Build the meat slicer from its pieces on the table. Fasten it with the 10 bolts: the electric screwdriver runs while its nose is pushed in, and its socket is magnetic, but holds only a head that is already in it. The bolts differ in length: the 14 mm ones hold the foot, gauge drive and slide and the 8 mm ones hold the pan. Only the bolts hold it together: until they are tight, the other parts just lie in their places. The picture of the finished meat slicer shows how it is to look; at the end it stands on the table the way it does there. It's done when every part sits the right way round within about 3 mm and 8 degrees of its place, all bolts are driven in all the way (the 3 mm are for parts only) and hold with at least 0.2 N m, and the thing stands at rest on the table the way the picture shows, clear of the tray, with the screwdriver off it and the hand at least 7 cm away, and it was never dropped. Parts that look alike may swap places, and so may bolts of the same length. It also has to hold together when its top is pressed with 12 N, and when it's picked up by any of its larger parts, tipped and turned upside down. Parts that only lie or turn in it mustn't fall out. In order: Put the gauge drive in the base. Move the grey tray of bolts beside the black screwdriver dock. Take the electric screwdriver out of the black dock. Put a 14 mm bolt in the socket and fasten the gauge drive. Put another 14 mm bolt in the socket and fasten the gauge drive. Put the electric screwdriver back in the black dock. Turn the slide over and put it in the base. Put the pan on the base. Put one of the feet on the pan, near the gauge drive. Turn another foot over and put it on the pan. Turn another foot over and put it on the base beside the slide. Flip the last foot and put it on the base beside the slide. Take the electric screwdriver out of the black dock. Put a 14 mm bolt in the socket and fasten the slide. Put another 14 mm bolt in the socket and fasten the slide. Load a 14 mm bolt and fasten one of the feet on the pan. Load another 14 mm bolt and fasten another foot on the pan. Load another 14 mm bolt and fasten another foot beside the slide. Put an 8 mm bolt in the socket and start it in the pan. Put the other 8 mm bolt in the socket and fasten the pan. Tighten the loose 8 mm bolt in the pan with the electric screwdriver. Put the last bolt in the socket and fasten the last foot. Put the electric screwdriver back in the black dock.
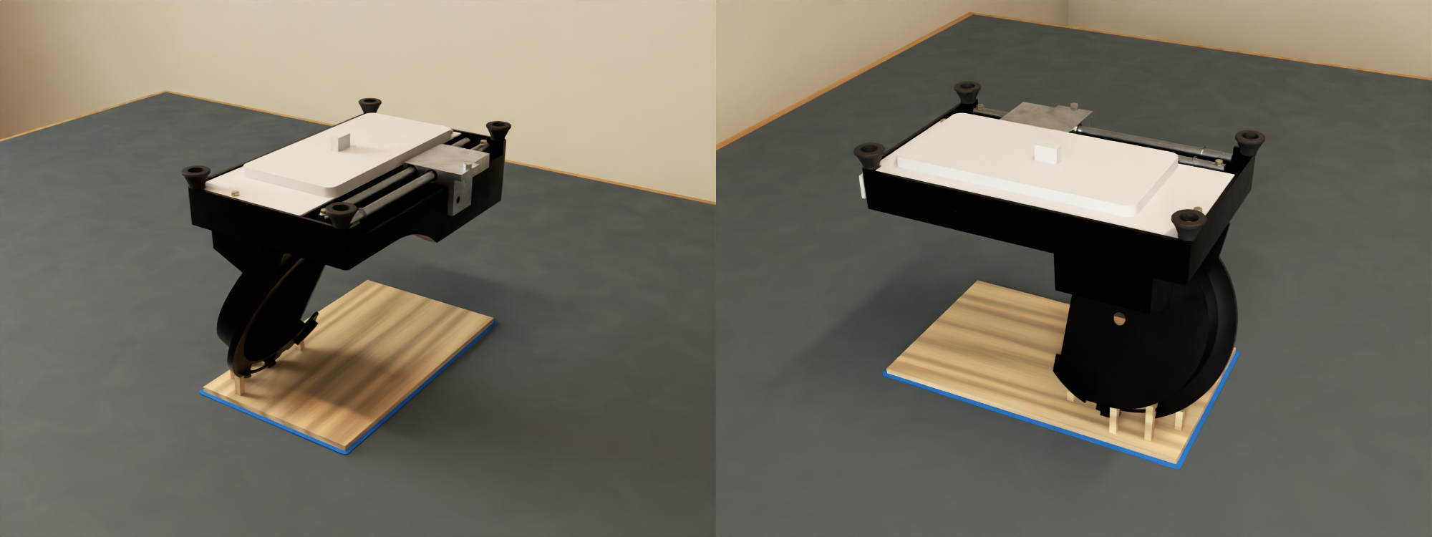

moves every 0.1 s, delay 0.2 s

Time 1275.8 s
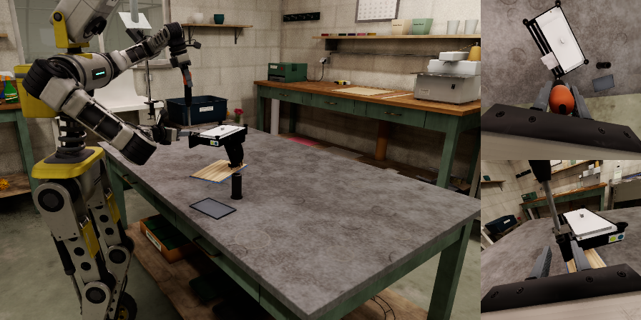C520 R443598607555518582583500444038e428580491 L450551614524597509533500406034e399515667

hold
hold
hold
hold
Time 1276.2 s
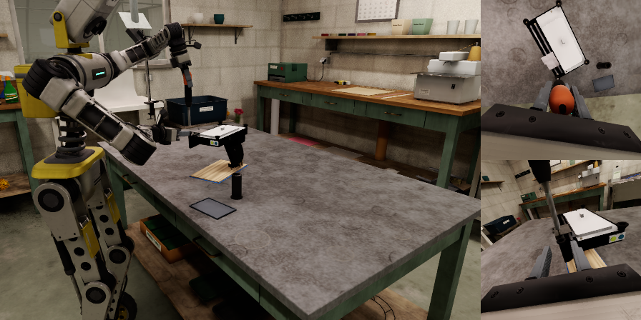C520 R444598607555518581583500444038e428580492 L450551614524597508533500406034e398516668

hold
hold
hold
hold
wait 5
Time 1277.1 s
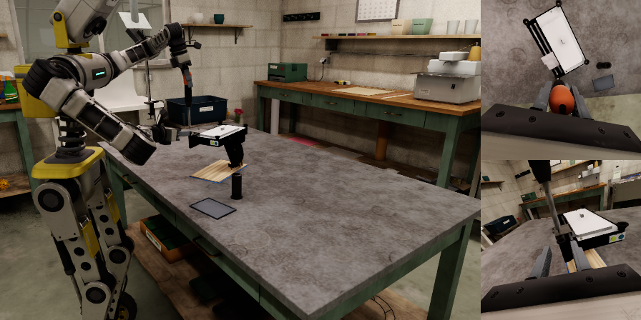C520 R444598607555518582583500444038e428580492 L450551614524597508533500406034e398516668

hold
hold
hold
hold
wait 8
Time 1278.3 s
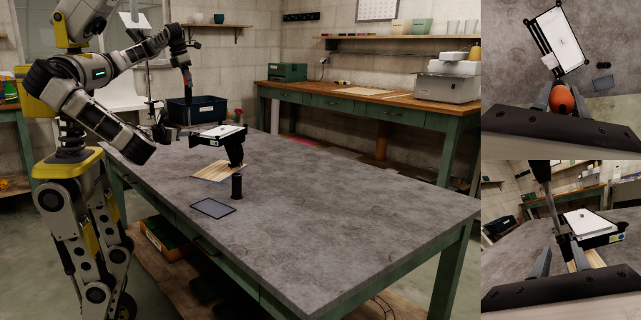C520 R444598607555518582583500444038e428580492 L450551614524597508533500406034e398516668

hold
hold
hold
hold
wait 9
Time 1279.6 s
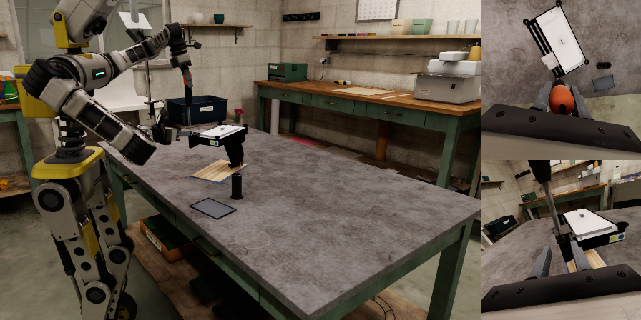C520 R444598607555518582583500444038e428580492 L450551614524597508533500406034e398516668

hold
hold
hold
hold
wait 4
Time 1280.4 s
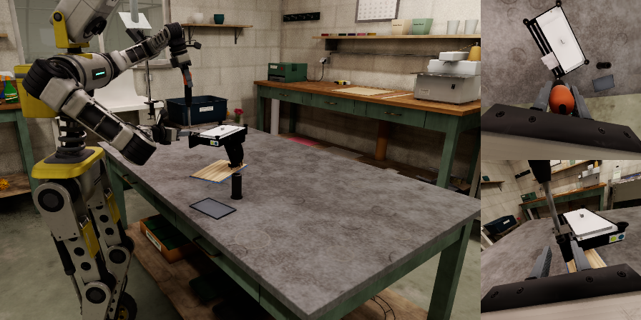C520 R444598607555518582583500444038e428580492 L450551614524597508533500406034e398516668

hold
hold
hold
hold
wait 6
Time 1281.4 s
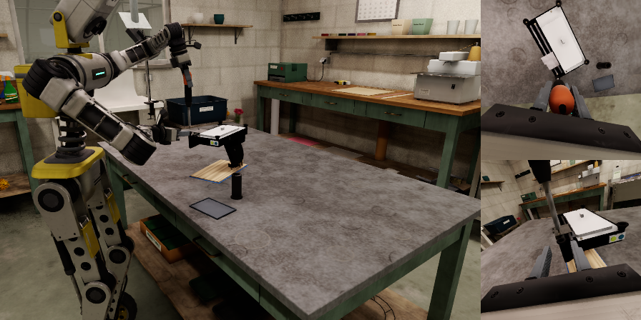C520 R444598607555518582583500444038e428580492 L450551614524597508533500406034e398516668

hold
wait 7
L499502500
L499506500
L499509500
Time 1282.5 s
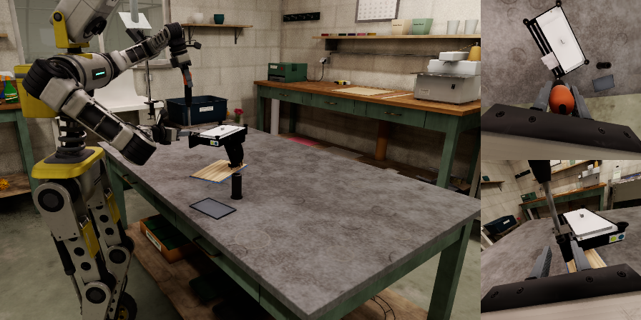C520 R444598607555518582583500444038e428580492 L450551614524597508533500406034e398516668

L500509500
L500507500
L500504500
L500502500
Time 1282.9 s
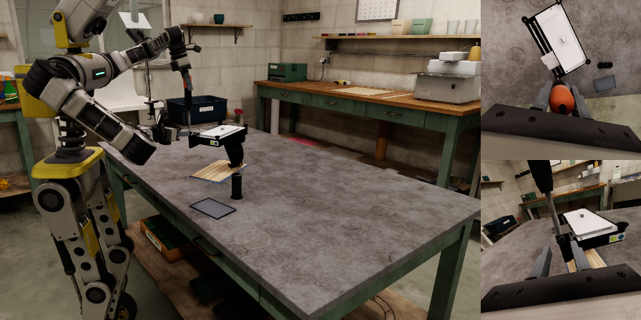C520 R444598607555518582583500444038e428580492 L450555614524597508533500406034e398517668

L500502499
hold
L500502500
R500500500
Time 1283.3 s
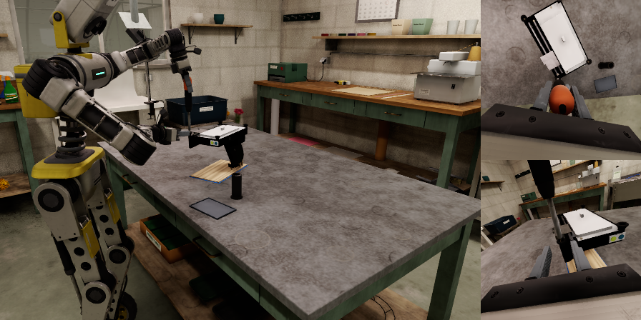C520 R444598607555518582583500444038e428580492 L450556614524597509533500406034e398518668

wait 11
L500501500
L500500500
L500499500
L500497499
hold
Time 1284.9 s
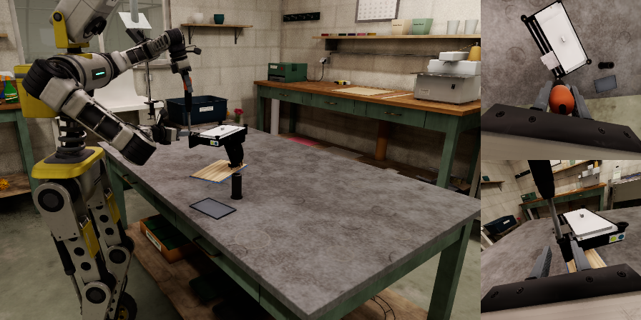C520 R444598607555518582583500444038e428580492 L450556614524597509533500406034e398518668

hold
L501500500
L501501500
L500502500
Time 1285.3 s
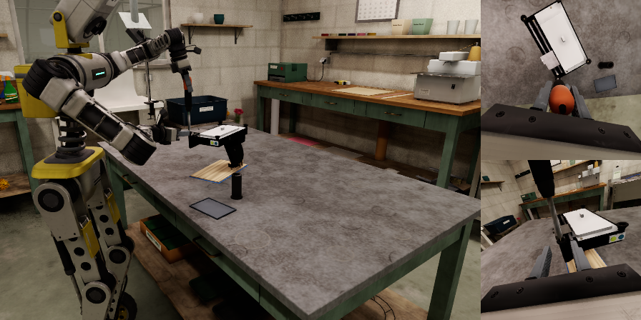C520 R444598607555518582583500444038e428580492 L450556614524597508533500406034e398517668

hold
L500502500
R500500500
hold
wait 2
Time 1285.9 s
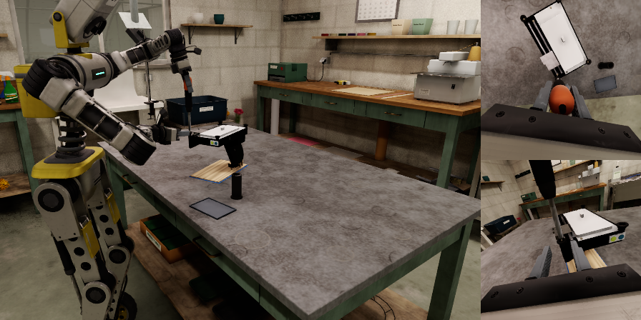C520 R444598607555518582583500444038e428580492 L451556614524597508533500406034e398518668

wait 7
L500500500
L499498500
L499497500
L499496500
L500498500
L500500500
L500502500
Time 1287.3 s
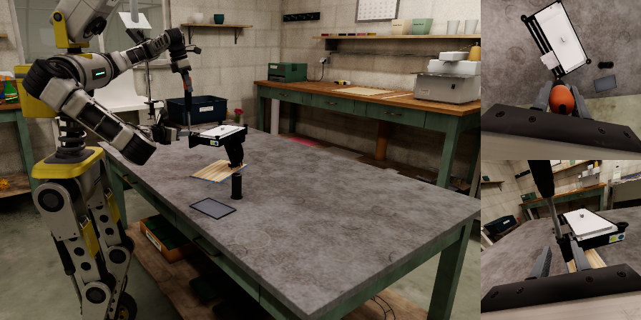C520 R444598607555518582583500444038e428580492 L450556614524597508533500406034e398518668

L500502500
L500501500
L500501500
hold
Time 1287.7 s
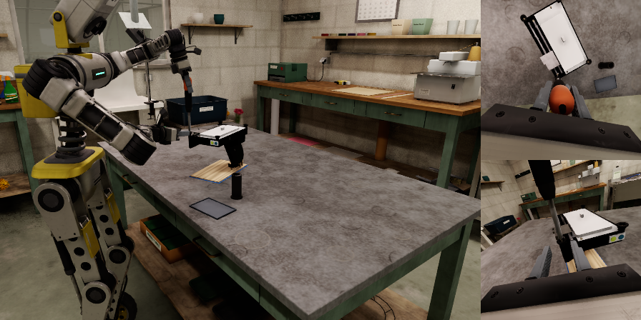C520 R444598607555518582583500444038e428580492 L450557614524597508533500406034e398518668

hold
hold
hold
hold
hold
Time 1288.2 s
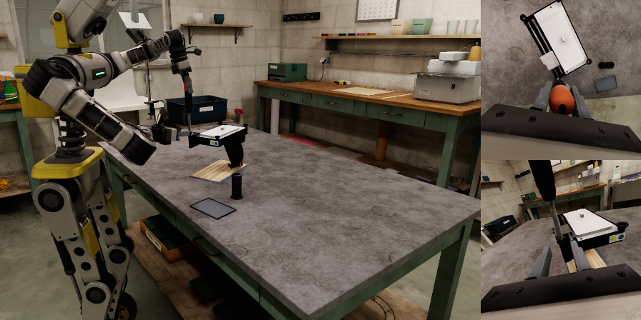C520 R444598607555518582583500444038e428580492 L450557614524597508533500406034e398518668

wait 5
L500500500
L500501500
L500502500
hold
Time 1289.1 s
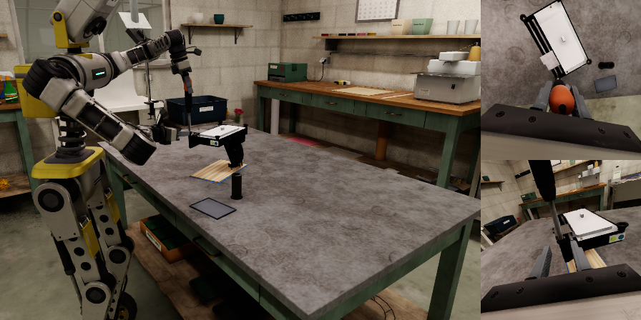C520 R444598607555518582583500444038e428580492 L450557614524597508533500406034e398518668

L500501500
L500501500
L500501500
hold
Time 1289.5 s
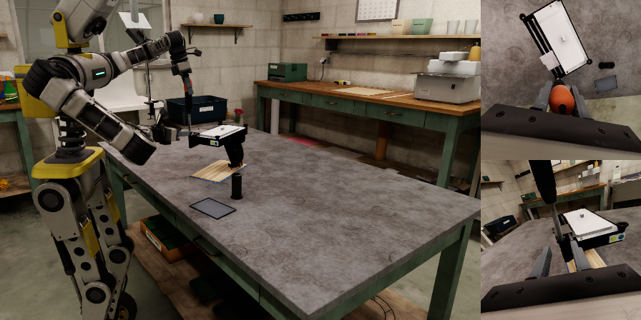C520 R444598607555518582583500444038e428580492 L451558614524597508533500406034e398518668

hold
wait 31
R501500502
R503500504 L500501500
R505501507 L500503500
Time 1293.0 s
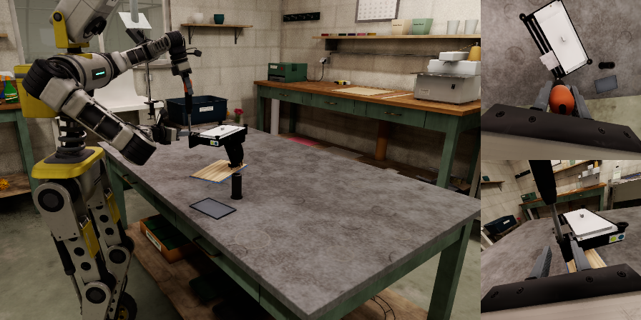C520 R444598607555518582583500444038e428580492 L450558614524597508533500406034e398519668

R507501510 L500505500
R508502511 L500505500
R508502510 L500505500
R507502508
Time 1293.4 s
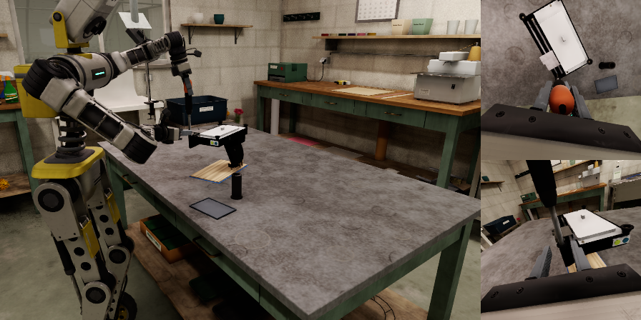C520 R446598611555518581583500444038e428580495 L450559614524597509533500406034e398519668

R506502507500500500503
R504501506
R503501505500500500494
R502501503
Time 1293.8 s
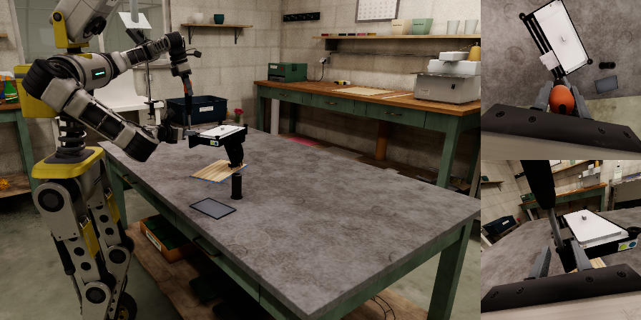C520 R449599614555518582583500444041e428580498 L450559614524597509533500406034e398519668

hold
L500504500
hold
hold
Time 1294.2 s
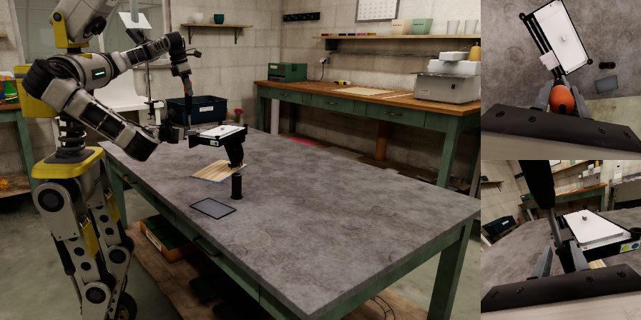C520 R449599615555517582583500444035e428580499 L450559614524597509533500406034e398519668

R500500500500500500495 L500504501
hold
R501500500500500500497
hold
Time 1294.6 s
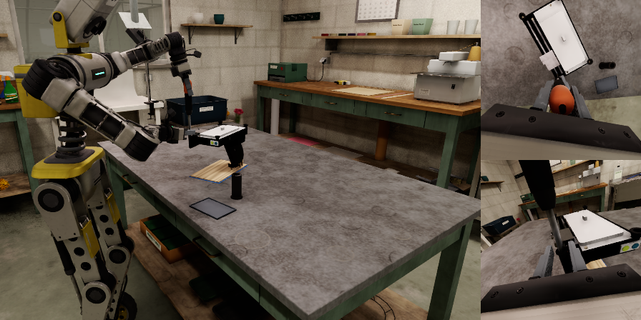C520 R449599615555517582583500444030e428580499 L450560614524597508533500406034e398519669

R501500501500500501488 L500504500
hold
R500500500500500500490
R500500500500500500490
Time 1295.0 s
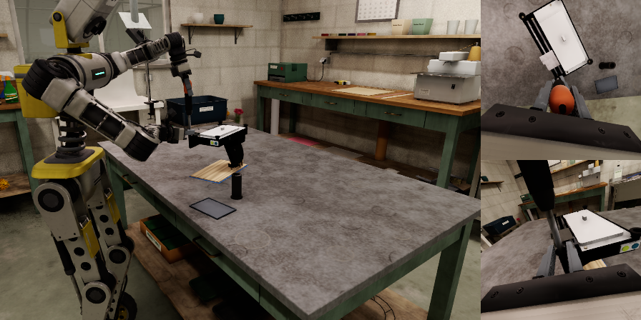C520 R450599615555518582583501444022e428580499 L450560614524597509533500406034e397519669

R500501501500500500490
hold
hold
L501504500
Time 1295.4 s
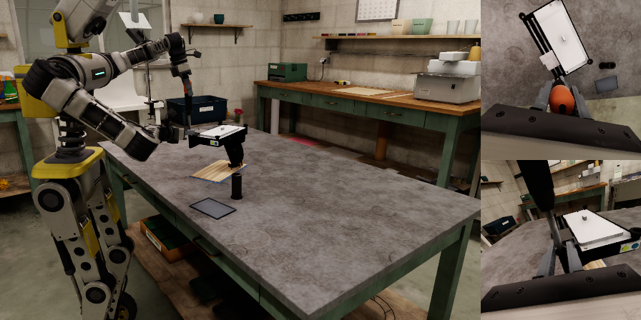C520 R450599615555518582583501444022e428580499 L450560614524597509533500406034e397519669

hold
hold
L500504500
hold
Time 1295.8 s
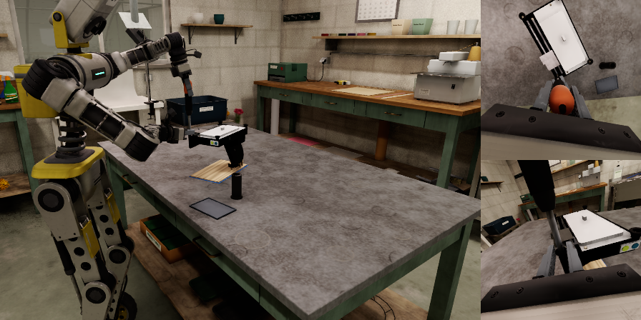C520 R450599615555518581583501444022e428580499 L450560614524597509533500406034e398519668

hold
hold
L500504501
hold
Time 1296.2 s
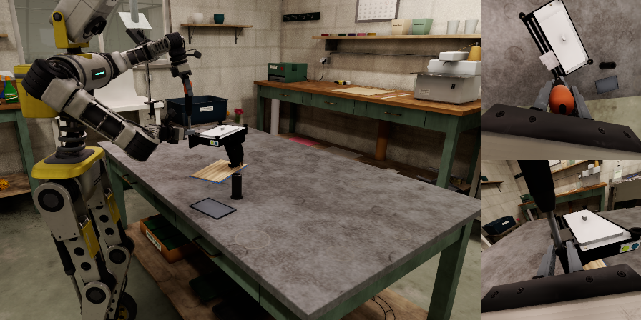C520 R450599615555518581583501444022e428580499 L450560614524597509533500406034e398519668

hold
hold
L501504500
hold
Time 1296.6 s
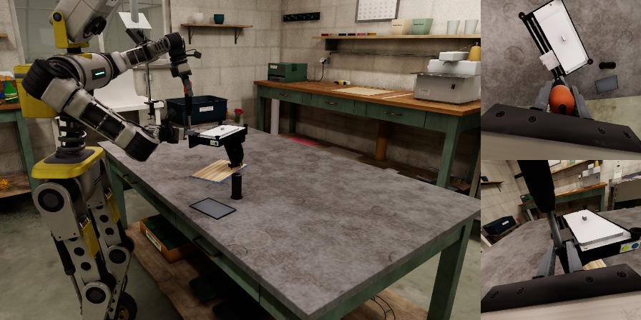C520 R449599615555518582583501444022e428580499 L450560614524597508533500406034e397519669

L500504500
hold
hold
hold
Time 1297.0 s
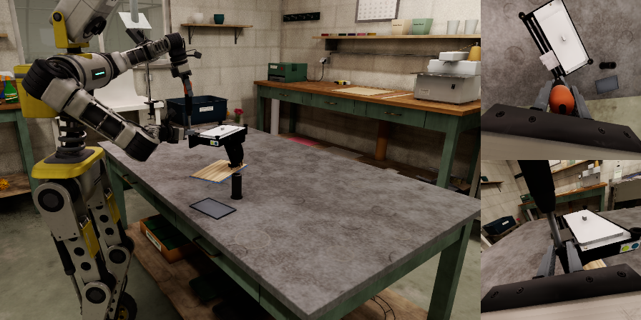C520 R449599615555518582583501444022e428580499 L450560614524597509533500406034e398519668

L500504501
hold
L500504500
L500504500
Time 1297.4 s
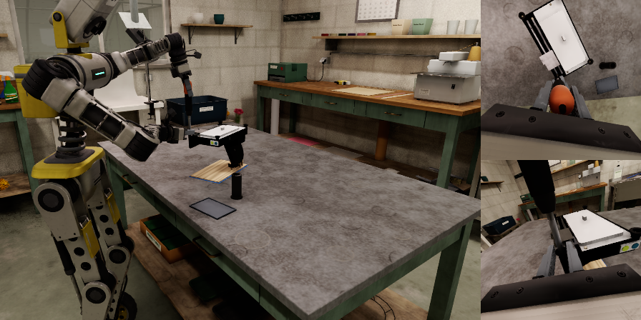C520 R449599615555518581583501444022e428580499 L450560614524597509533500406034e397519669

L500504501
hold
hold
L501504500
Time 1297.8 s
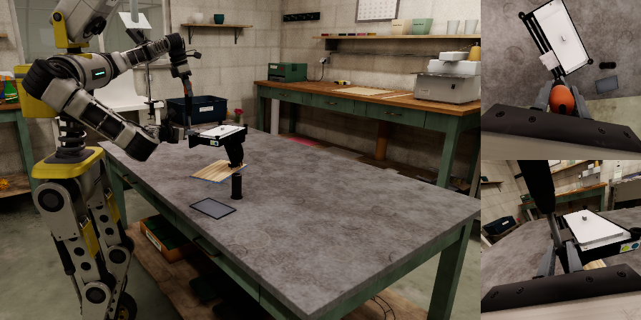C520 R449599615555518582583501444022e428580499 L450561614524597508533500406034e397519669

hold
hold
L500504500500500500500
hold
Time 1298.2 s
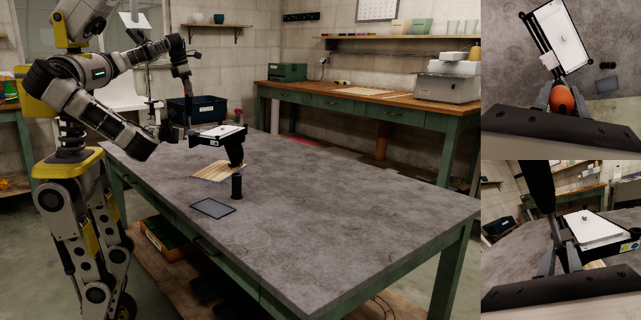C520 R449599615555518581583501444022e428580499 L450561614524597509533500406034e398519669

hold
L500504501
hold
hold
hold
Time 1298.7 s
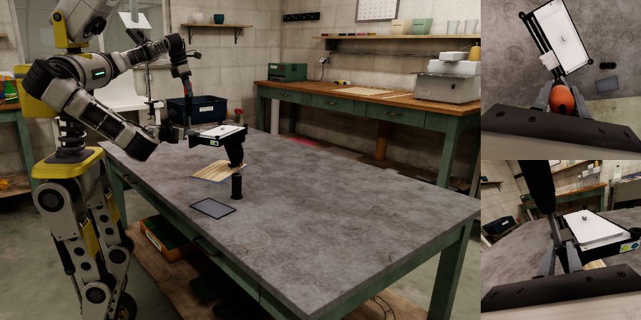C520 R449599615555518581583501444022e428580499 L450561614524597509534500406034e398519669

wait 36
R500500500500500500514
hold
hold
R500500498
R498500495
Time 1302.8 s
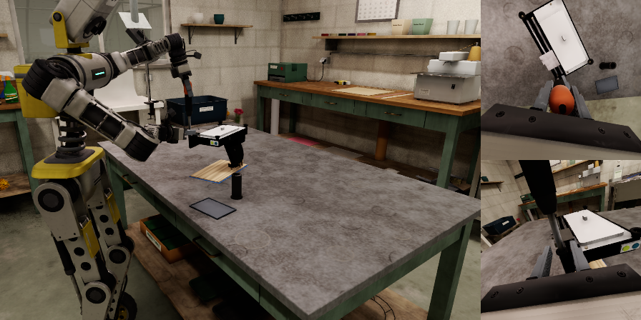C520 R449599615555518582583501444036e428580499 L450561614524597509534500406034e398519669

R495499491e503498492 L501502501
R491497486 L501499501
R486493482500500500505 L500495501
R480489481 L500491500
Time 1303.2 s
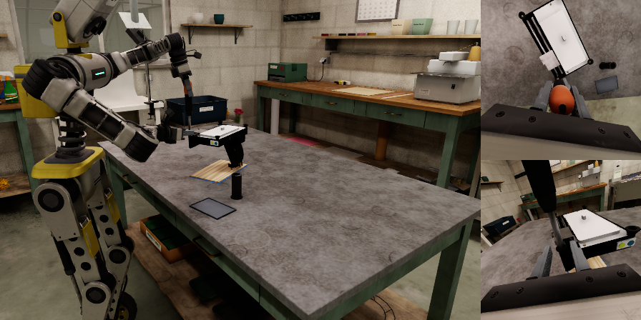C520 R447598612555518581583501444036e428580497 L450560614524597508534500406034e398519669

R475482484 L500483500
R473476488e503496496 L500477500
R475474494 L502477498
R480475499 L505481494500501500500e506488494
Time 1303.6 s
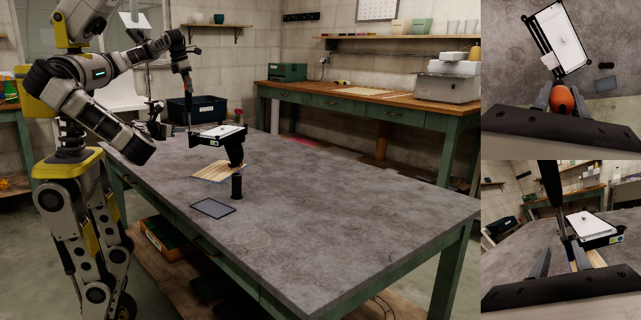C520 R438592604555518582583501444041e428580491 L450555614524597509534500406034e398518668

R486481501500500500503 L510488489500502500500
R491488501 L516497482500503500500
R496495501500500500495 L523508475500504500500
L527515470500505500500
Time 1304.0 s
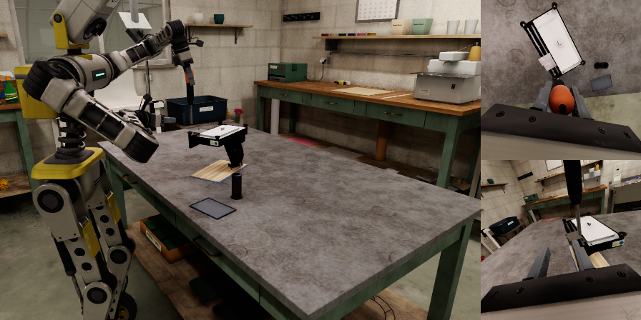C520 R430582604555518582583501444044e430579493 L454549611524597508532500405034e401514665

L529518468500506499500
L530519468500506499500
L530519467500506500500
L530519467500506500500e529501473
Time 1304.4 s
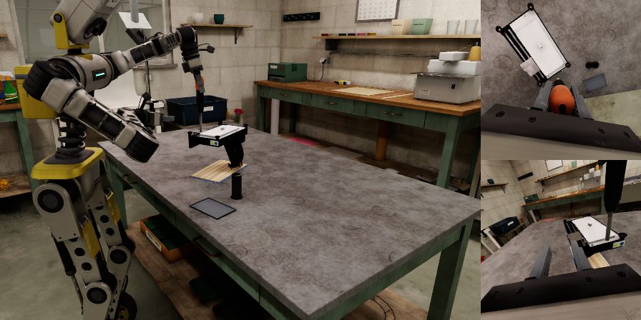C520 R429582604555518582583501444039e430579494 L466556598525597507524501403034e414512657

L530519467500506499500
L531518467499506499500
L531519467499506500500
L530518466500505500500
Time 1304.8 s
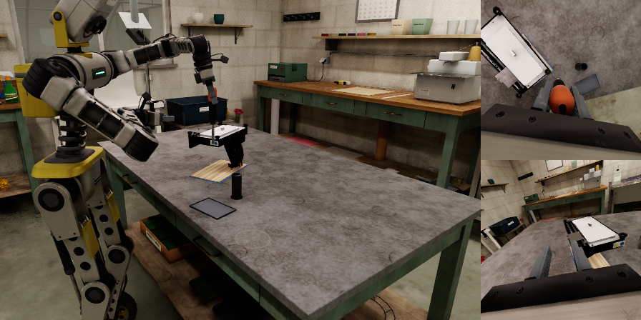C520 R429582604555518582583501444039e429578494 L479564583525597504515501401034e427513644

L528518466500505499500e520507464
L527517467500506499500
L525515471500506499500
L521512476500504499500
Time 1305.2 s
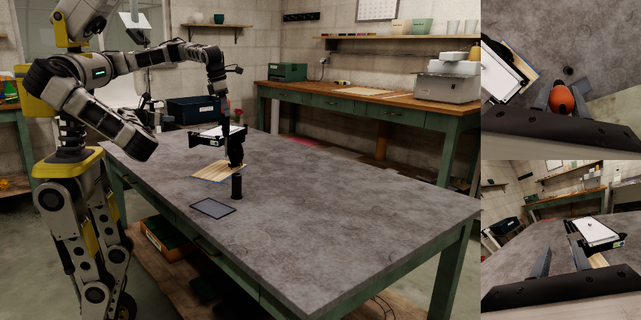C520 R429582604555518582583501444039e429578494 L492573568525597502507500400034e437517629

L515508485500503499500
L509504491
L504501496499501500500
hold
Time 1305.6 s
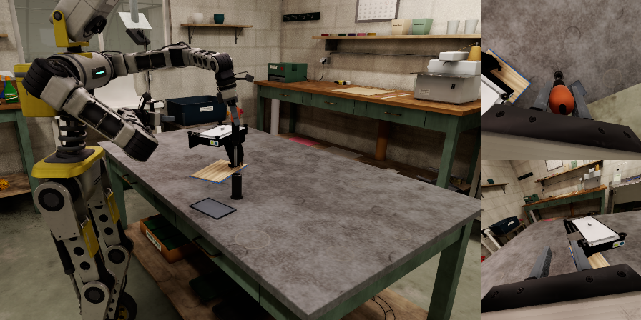C520 R429582604555518582583501444039e429578494 L501578559526597501501501400034e442521617

hold
hold
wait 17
L500501500
L499504500
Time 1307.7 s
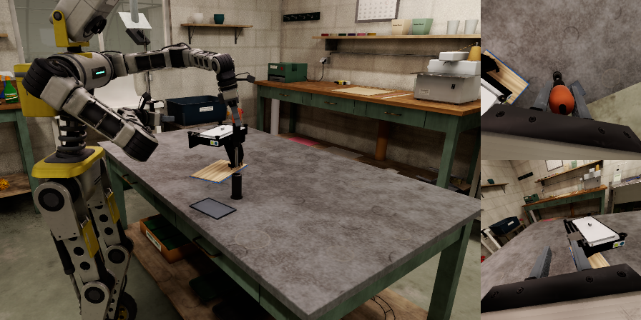C520 R429582604555518582583501444039e429578494 L501578559526597500501500400034e443521616

L499510500
L500515500
L500521500
L500525500e501510499
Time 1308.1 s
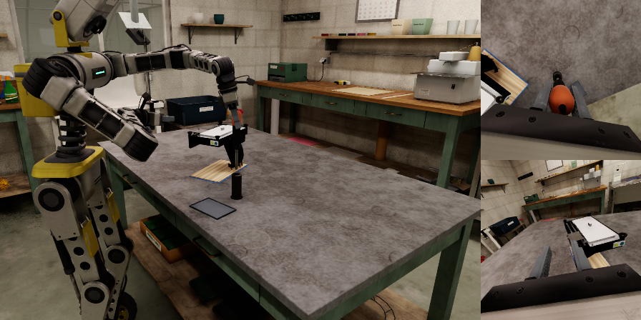C520 R429582604555518582583501444039e429578494 L501582559526597500501500400034e443523616

L499529501
L500529501
L500527501
L500523500
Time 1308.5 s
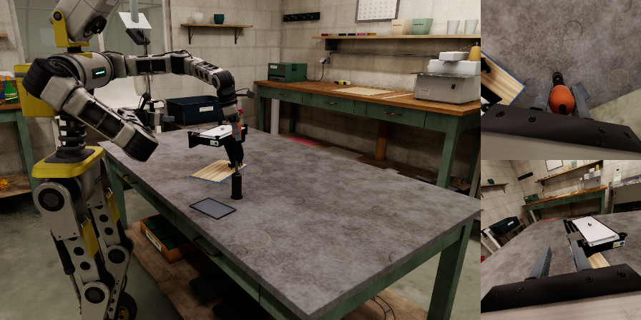C520 R429582604555518582583501444039e429578494 L501594559526597500501500400034e443528615

L500518500
L499514499
L499510500
L499509500e500502497
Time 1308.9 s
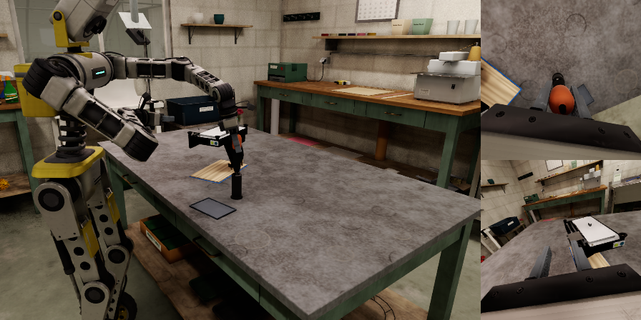C520 R429582604555518582583501444039e429578494 L501604559526597500501500400034e443534614

Re502500500 L500506500
L500505500e501501498
hold
L500500500
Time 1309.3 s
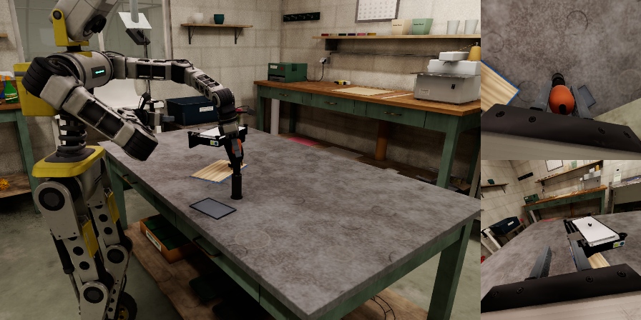C520 R429582604555518582583501444039e429577494 L501608559526597500501500400034e443536614

hold
hold
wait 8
L500501500500500500514
L500501500500500500508
